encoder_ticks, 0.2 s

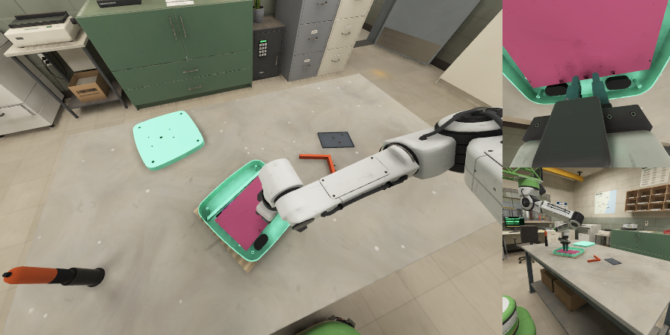R joints 53 76 -126 135 54 -76 62, 658 53 820, 0 0 -100, 49 -87 0, 24. Torso joints 453. Base. Head -20 56. Camera 509 171 1362, 52 -19 -83, -34 -94 0
2648,2912,615,3579,2663,1179,2749,24,453,0,0,2048,1822,2686

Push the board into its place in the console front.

2648,2915,620,3582,2669,1177,2749,24,453,0,0,2048,1823,2686
